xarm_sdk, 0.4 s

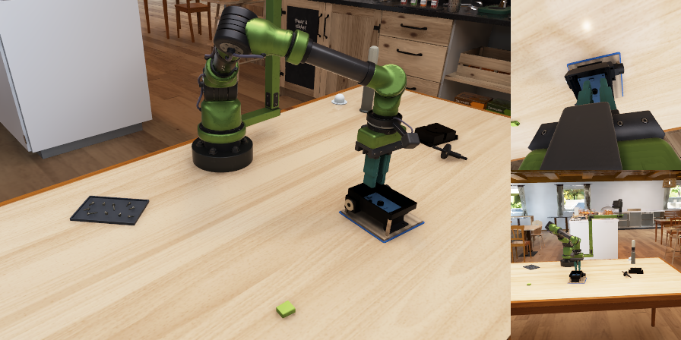R 430 92 83, -1 1 -100, 17 99 1, 17. Camera 875 -647 553, -66 58 -48, 66 75 0
arm.set_servo_cartesian([430.0, 91.9, 83.3, 179.7, -0.8, 170.1])
arm.set_gripper_position(158)

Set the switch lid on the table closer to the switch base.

arm.set_servo_cartesian([413.0, 164.5, 97.6, 178.0, -1.1, 156.3])
arm.set_gripper_position(520)
